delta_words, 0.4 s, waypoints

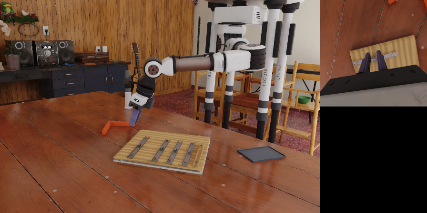R -96 325 953, -33 94 10, 30 1 95, 19. Base. Camera 439, 0 27 96, 100 -2 0

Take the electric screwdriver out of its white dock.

R left 14 up 36 away 113 tipnear 1 cw 3 tipright 4 open 8
